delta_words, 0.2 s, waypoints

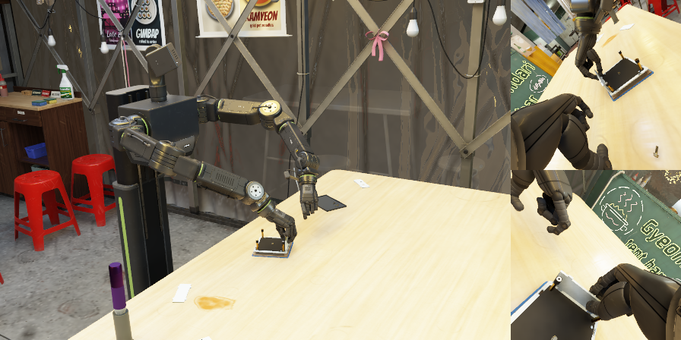R 70 788 1649, 8 100 2, 97 -7 -24, 0, tips 13 33 104, 20 44 106, 5 45 105, -8 35 50, -18 34 46. L 143 775 1799, 0 100 -1, 8 1 100, 30, tips 12 -10 91, 13 -68 91, 5 -37 62, -8 -34 55, -18 -33 49. Base. Camera 837, -1 31 95, 100 5 0

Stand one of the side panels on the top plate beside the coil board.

R left 1 down 1 away 1 tipaway 1 open 1t500506498i500497499m501497499r500500500l500500500 L right 0 tipaway 0 open 1t500500500i500500500m500500500r500500500l500500500 B500500500
